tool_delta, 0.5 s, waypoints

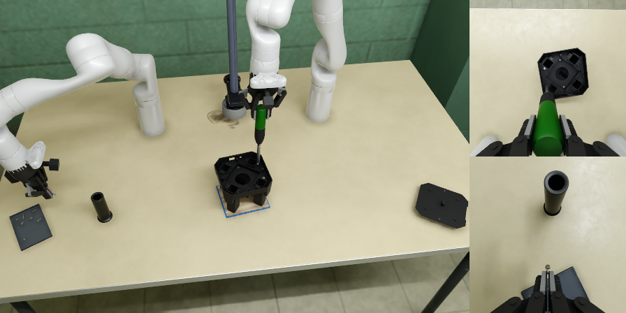R -573 983 777, 20 98 2, 14 -1 -99, 2. L 71 785 911, -2 100 0, -99 -2 -11, 31. Camera 1121, 0 73 68, 100 1 0

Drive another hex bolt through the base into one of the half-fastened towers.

R618468498500533501498 L501500499500499500490
